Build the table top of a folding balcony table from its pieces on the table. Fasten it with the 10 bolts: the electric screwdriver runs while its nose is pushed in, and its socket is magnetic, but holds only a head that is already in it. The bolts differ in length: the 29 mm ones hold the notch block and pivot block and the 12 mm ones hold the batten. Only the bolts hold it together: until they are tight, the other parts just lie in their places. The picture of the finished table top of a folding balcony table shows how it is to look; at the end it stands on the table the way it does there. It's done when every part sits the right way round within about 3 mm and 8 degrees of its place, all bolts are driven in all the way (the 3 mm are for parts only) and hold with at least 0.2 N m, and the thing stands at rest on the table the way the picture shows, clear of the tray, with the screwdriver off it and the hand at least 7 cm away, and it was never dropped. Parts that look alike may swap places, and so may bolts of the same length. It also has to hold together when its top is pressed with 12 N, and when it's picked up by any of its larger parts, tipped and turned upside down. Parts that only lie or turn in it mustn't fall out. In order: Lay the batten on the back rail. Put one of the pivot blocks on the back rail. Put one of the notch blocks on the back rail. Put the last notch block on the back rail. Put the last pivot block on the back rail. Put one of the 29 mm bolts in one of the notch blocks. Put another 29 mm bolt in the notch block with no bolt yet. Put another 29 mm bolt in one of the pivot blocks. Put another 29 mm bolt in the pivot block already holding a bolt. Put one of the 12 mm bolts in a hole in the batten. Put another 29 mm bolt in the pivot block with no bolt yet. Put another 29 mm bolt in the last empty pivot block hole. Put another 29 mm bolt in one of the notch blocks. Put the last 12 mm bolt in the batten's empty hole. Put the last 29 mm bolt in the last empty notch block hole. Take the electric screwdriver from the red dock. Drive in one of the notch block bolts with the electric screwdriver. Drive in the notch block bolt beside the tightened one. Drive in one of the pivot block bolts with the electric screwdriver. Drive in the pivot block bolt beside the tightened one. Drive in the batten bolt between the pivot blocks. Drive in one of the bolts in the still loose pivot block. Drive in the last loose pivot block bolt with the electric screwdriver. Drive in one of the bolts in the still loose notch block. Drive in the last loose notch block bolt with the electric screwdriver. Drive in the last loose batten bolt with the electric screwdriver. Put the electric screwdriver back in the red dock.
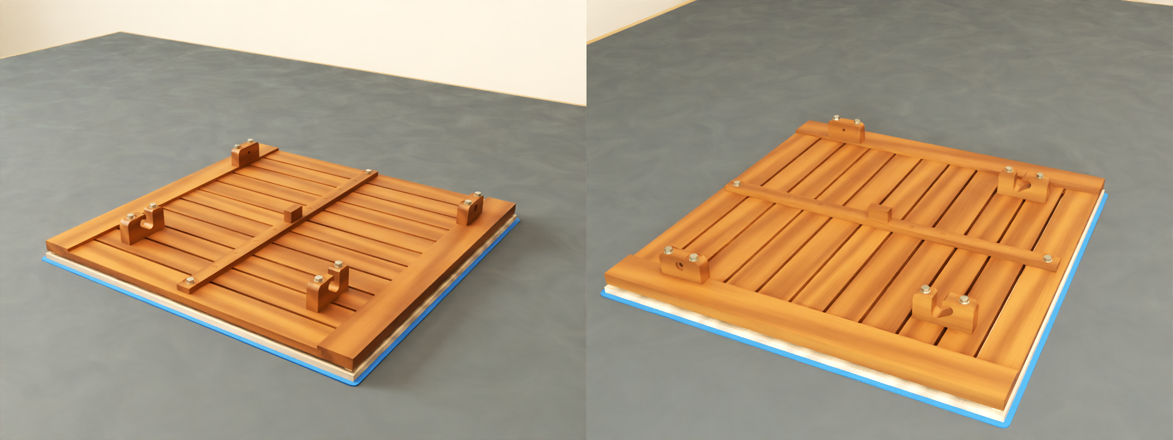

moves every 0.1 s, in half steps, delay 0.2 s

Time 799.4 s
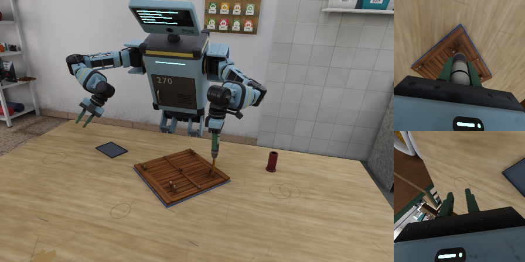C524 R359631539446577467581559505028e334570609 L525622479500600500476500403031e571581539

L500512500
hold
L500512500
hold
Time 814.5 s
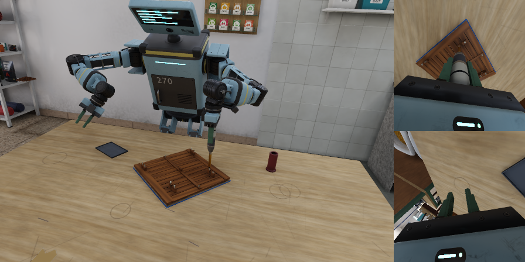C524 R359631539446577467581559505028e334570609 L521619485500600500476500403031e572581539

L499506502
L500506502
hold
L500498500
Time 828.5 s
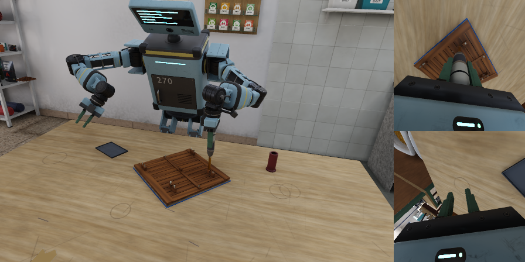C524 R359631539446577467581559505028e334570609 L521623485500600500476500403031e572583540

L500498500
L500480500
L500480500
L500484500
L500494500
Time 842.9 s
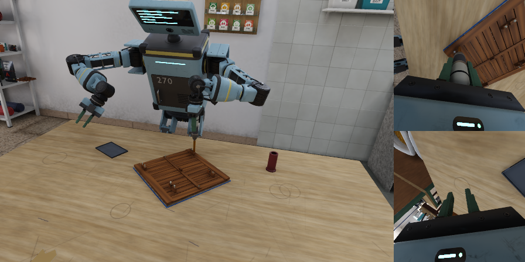C524 R359631539446577467581559505028e334570609 L504623524500600500476500403031e576582542

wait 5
L500506500
L500488500
L500476500
L500482500
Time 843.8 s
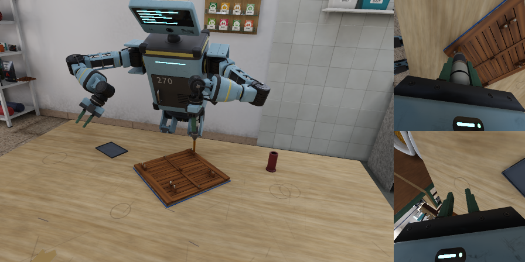C524 R359631539446577467581559505028e334570609 L504623524500600500475500403031e576581542

hold
hold
hold
hold
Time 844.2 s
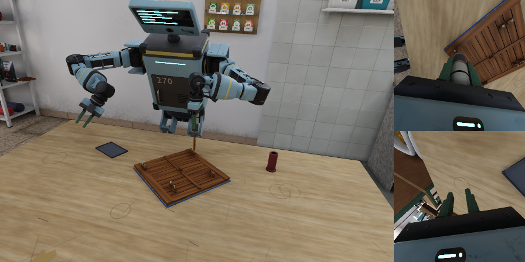C524 R359631539445577467581559505028e334570609 L504620524500600500475500403031e576580542

L500492502
L499484502
L492484510e499482494
L484490520
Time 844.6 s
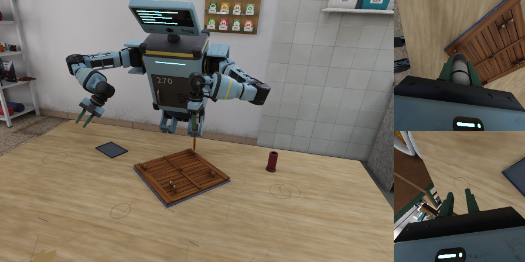C524 R359631539445577467581559505028e334570609 L504619524500600500475500403031e576580541

L484496520
L487500515
L494500510500500502500
hold
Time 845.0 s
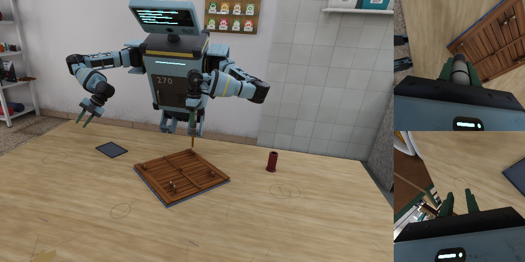C524 R359631539445577467581559505028e334570609 L501617527500600500475500403031e574578540

hold
hold
hold
hold
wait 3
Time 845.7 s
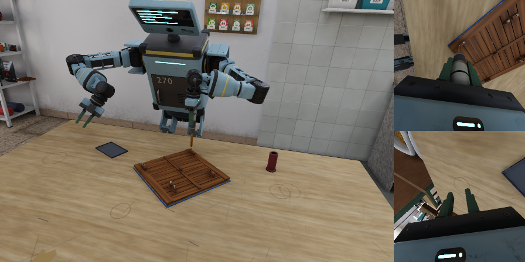C524 R359631539446577467581559505028e334570609 L501618528499600500475500403031e574578540

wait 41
L500500500
L500504500
L502506500
L502506500
L502506500
L500506500
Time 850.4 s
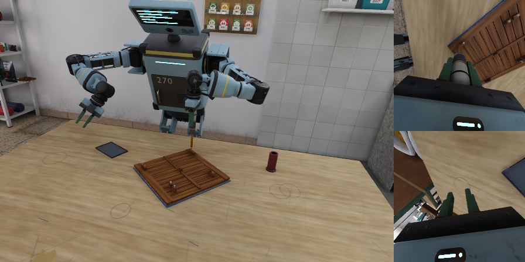C524 R359631539446577467581559505028e334570609 L501619528499600500475500403031e575579540

L500506500
L500504500
L500498500
hold
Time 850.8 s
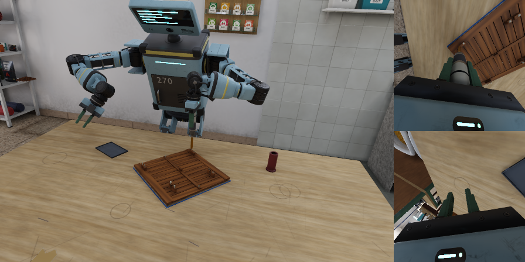C524 R359631539446577467581559505028e334570609 L501620528499600500475500403031e575580541

hold
hold
hold
hold
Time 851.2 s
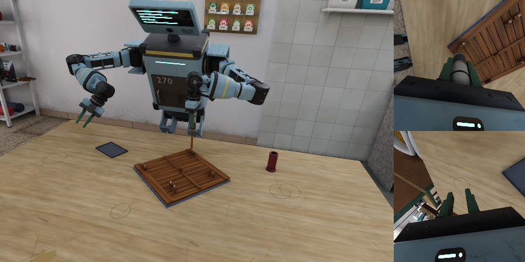C524 R359631539446577467581559505028e334570609 L501620528499600500475500403031e575580541

hold
hold
hold
hold
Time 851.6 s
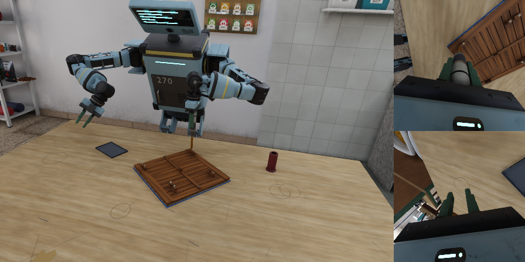C524 R359631539446577467581559505028e334570609 L501620528499600500475500403031e575580541

L500504500
L500508500
L500512500
hold
hold
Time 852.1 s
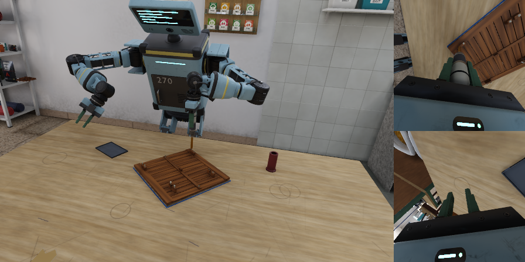C524 R359631539446577467581559505028e334570609 L501621528499600500475500403031e575580541

L502508500
L502510500
hold
L500508498
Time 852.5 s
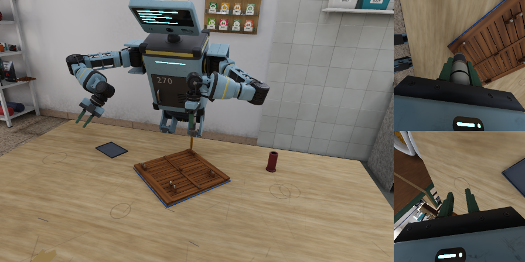C524 R359631539446577467581559505028e334570609 L501621528499600501475501403031e575580541

hold
L502508500
L502510500
hold
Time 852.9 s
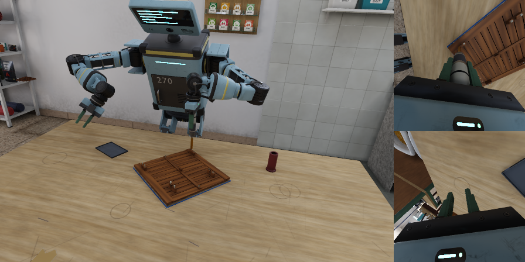C524 R359631539446577467581559505028e334570609 L501621528499600501475501403031e575580541

hold
L500508500
L500510500
hold
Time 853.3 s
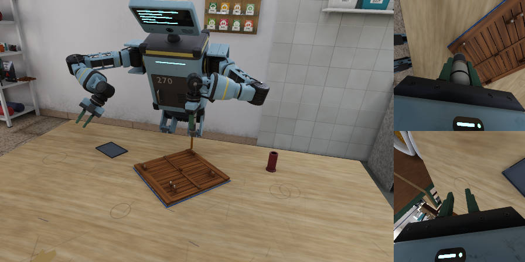C524 R359631539446577467581559505028e334570609 L501622528499600501475500403031e575580541

hold
hold
L502510500
hold
